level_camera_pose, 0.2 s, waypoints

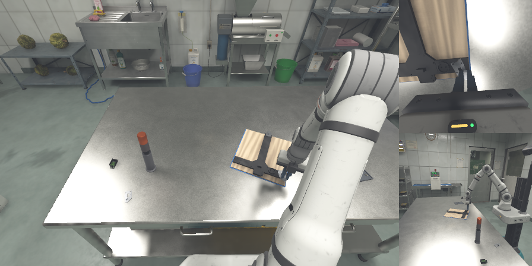R 364 690 469, 0 100 0, 91 0 -42, 7. Base. Head 0 43. Camera 731, 0 69 73, 100 0 0
R591672367500600500591500458007 B500500500 E500500

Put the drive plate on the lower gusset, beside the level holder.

R591674367500600500590500457000 E502500
